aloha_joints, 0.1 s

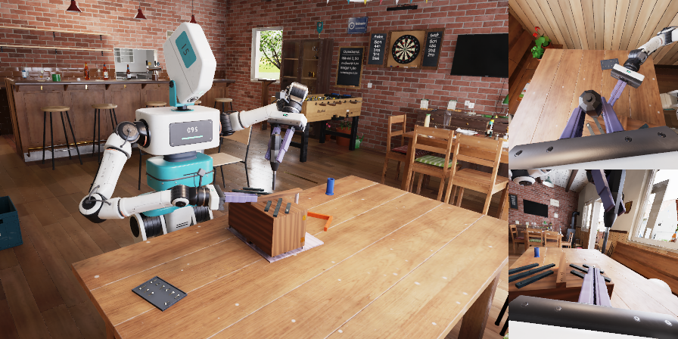R joints 32 37 -46 111 -93 25 -36, 505 33 988, 42 90 -10, 91 -42 0, 2. L joints 114 35 -92 76 -56 75 148, 556 75 1144, 15 -55 -82, -97 -26 -1, 34. Torso joints 340. Base. Camera 1385 -744 1457, -72 63 -30, 65 76 4
[1.986, 0.603, -1.607, 1.327, -0.973, 1.317, 2.591, 0.27, 0.559, 0.649, -0.796, 1.932, -1.630, 0.435, -0.633, 0.01, 0.340, 0.000, 0.000, 0.000]

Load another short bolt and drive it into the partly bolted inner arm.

[2.007, 0.610, -1.608, 1.458, -0.983, 1.260, 2.703, 0.19, 0.558, 0.651, -0.797, 1.933, -1.632, 0.434, -0.630, 0.00, 0.340, 0.000, 0.000, 0.000]
